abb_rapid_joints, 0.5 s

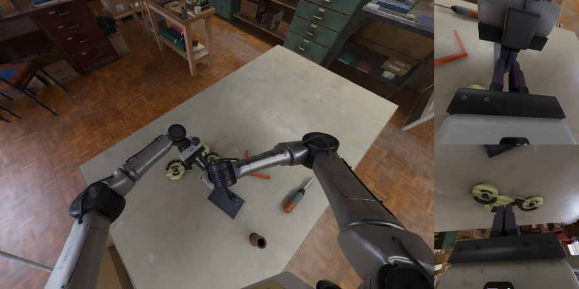R joints 60 30 -88 125 41 -85 64, 398 -40 133, 32 17 -93, -50 87 -2, 2. L joints 58 15 -76 71 128 -94 -98, 430 -22 158, -81 -46 -36, -49 87 0, 13. Torso joints 362. Base. Head -16 62. Camera 222 -17 732, 45 -13 -88, -27 -96 0
T_ROB_R: MoveAbsJ [59.8,30.2,-88.4,124.8,41.1,-84.8,63.5], vmax, fine, tool0;
T_ROB_R: g_MoveTo 1.6;
T_ROB_L: MoveAbsJ [58.2,14.9,-76.4,70.6,127.8,-94.0,-98.1], vmax, fine, tool0;
T_ROB_L: g_MoveTo 13.0;
Set_torso [362.0];
Set_base [0.0,0.0,0.0];
Set_head [-15.8,62.0];

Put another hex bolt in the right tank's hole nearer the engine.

T_ROB_R: g_MoveTo 0.0;
T_ROB_L: MoveAbsJ [57.2,15.3,-76.3,72.6,127.2,-92.2,-97.7], vmax, fine, tool0;
Set_base [0.1,0.0,0.0];
